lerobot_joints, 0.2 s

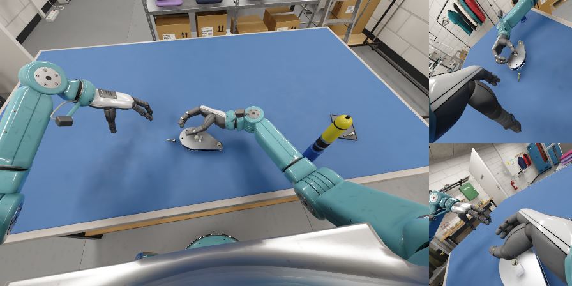R joints 35 8 -26 67 101 -57 -3, 511 35 841, -41 90 -16, 91 42 0, 30, tips 15 24 124, 21 69 126, 4 69 126. L joints 48 33 -26 91 71 -86 -41, 536 203 863, 0 0 -100, -35 93 0, 96, tips 15 12 123, 21 -105 124, 4 -106 126. Torso joints 257. Base. Head -8 58. Camera 157 -10 1296, 52 -7 -85, -14 -99 0
{"right_j1.pos": 35.5, "right_j2.pos": 8.5, "right_j3.pos": -26.1, "right_j4.pos": 67.5, "right_j5.pos": 100.7, "right_j6.pos": -57.2, "right_j7.pos": -3.3, "right_grip.pos": 31, "right_thumb_x.pos": 15.1, "right_thumb_y.pos": 24.3, "right_thumb_z.pos": 124.2, "right_index_x.pos": 21.3, "right_index_y.pos": 69.2, "right_index_z.pos": 125.6, "right_middle_x.pos": 4.2, "right_middle_y.pos": 69.1, "right_middle_z.pos": 125.5, "left_j1.pos": 48.5, "left_j2.pos": 33.0, "left_j3.pos": -25.7, "left_j4.pos": 90.9, "left_j5.pos": 70.7, "left_j6.pos": -85.5, "left_j7.pos": -41.0, "left_grip.pos": 100, "left_thumb_x.pos": 15.3, "left_thumb_y.pos": 11.9, "left_thumb_z.pos": 123.1, "left_index_x.pos": 21.1, "left_index_y.pos": -105.2, "left_index_z.pos": 124.4, "left_middle_x.pos": 4.1, "left_middle_y.pos": -106.2, "left_middle_z.pos": 125.6, "t1.pos": 256.6, "forward.pos": 0.0, "left.pos": 0.0, "turn_left.pos": 0.0, "pan.pos": -8.1, "tilt.pos": 58.1}

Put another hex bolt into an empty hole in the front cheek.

{"right_j1.pos": 35.5, "right_j2.pos": 8.8, "right_j3.pos": -26.2, "right_j4.pos": 68.5, "right_j5.pos": 100.4, "right_j6.pos": -57.0, "right_j7.pos": -2.2, "right_grip.pos": 31, "right_thumb_x.pos": 15.2, "right_thumb_y.pos": 23.8, "right_thumb_z.pos": 124.2, "right_index_x.pos": 21.3, "right_index_y.pos": 69.3, "right_index_z.pos": 125.6, "right_middle_x.pos": 4.2, "right_middle_y.pos": 69.3, "right_middle_z.pos": 125.8, "left_j1.pos": 48.4, "left_j2.pos": 33.0, "left_j3.pos": -25.7, "left_j4.pos": 90.9, "left_j5.pos": 70.7, "left_j6.pos": -85.5, "left_j7.pos": -41.0, "left_grip.pos": 100, "left_thumb_x.pos": 15.3, "left_thumb_y.pos": 9.9, "left_thumb_z.pos": 124.0, "left_index_x.pos": 21.1, "left_index_y.pos": -103.2, "left_index_z.pos": 125.4, "left_middle_x.pos": 4.1, "left_middle_y.pos": -103.2, "left_middle_z.pos": 125.6, "t1.pos": 256.6, "forward.pos": 0.0, "left.pos": 0.0, "turn_left.pos": 0.0, "pan.pos": -8.0, "tilt.pos": 58.1}
